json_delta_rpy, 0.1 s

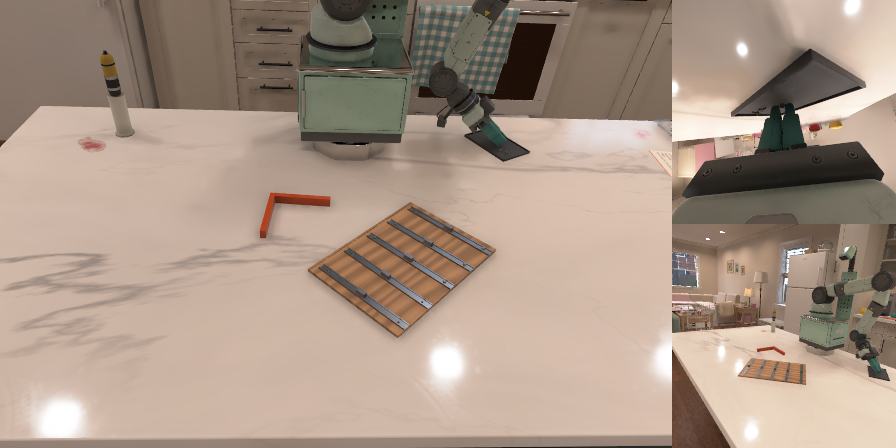R 5 398 23, 20 75 -64, -97 26 0, 7. Camera 1155 -93 649, -78 5 -62, 3 100 4

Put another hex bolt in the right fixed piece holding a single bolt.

{"arm": {"position": {"x": 0.0, "y": 0.1, "z": 0.5}, "rotation": {"roll": -0.3, "pitch": 0.2, "yaw": -0.4}, "grip": 0.09}}
